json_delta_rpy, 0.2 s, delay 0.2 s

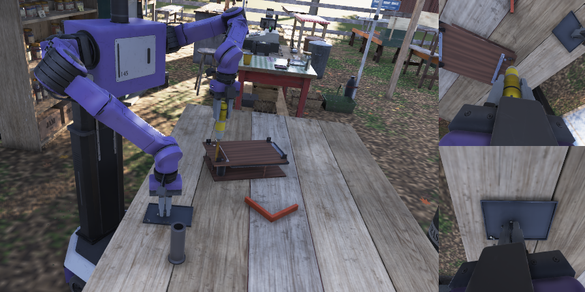R 475 -232 24, 0 0 -100, 73 69 0, 8. L 471 66 262, 0 0 -100, -48 -88 0, 34. Base. Camera 1014 -883 685, -44 78 -45, 84 53 10

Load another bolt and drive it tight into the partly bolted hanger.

{"right": {"grip": 0.10}, "left": {"grip": 0.00}}
